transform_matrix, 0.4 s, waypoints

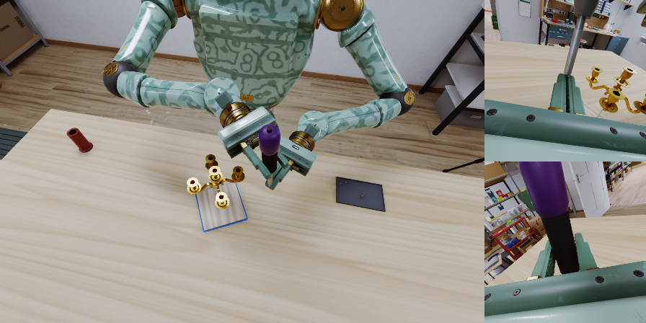R 573 139 317, 72 69 -7, 68 -72 -17, 29. L 533 143 188, 90 -42 -11, -42 -91 0, 2. Base. Camera 827 130 690, -56 -12 -82, -21 98 0
right matrix: 0.169 0.676 0.718 0.573 -0.076 -0.717 0.693 0.139 0.983 -0.171 -0.070 0.317; gripper: 0.029
left matrix: 0.098 -0.420 0.902 0.533 -0.044 -0.908 -0.417 0.143 0.994 0.001 -0.107 0.188; gripper: 0.002
base: 0.000 0.000 0.000

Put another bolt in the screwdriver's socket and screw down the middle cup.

right matrix: 0.056 0.694 0.718 0.558 -0.024 -0.718 0.696 0.146 0.998 -0.056 -0.023 0.319; gripper: 0.001
left matrix: 0.093 -0.419 0.903 0.533 -0.042 -0.908 -0.417 0.142 0.995 0.001 -0.102 0.189; gripper: 0.003
